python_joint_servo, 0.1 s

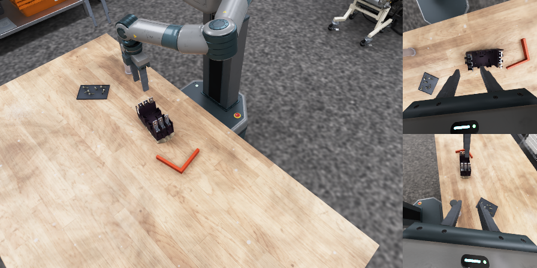R joints 88 71 -89 132 -85 51 -11, 491 -201 293, 22 59 -78, 94 -34 0, 50. L joints 95 36 -101 111 90 -81 69, 562 156 216, 1 0 -100, 10 99 1, 62. Torso joints 748. Base. Camera 1005 968 1083, -41 -42 -81, -72 70 0
right.servo_j([1.536, 1.234, -1.552, 2.309, -1.478, 0.895, -0.185])
right.gripper.move(0.050)
left.servo_j([1.658, 0.630, -1.765, 1.935, 1.571, -1.414, 1.196])
left.gripper.move(0.062)
torso.move(0.748)
base.move(0.000, 0.000, 0.000)

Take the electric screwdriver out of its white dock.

right.servo_j([1.556, 1.359, -1.522, 2.242, -1.331, 1.032, -0.395])
left.servo_j([1.688, 0.494, -1.740, 1.963, 1.610, -1.430, 1.375])
torso.move(0.751)
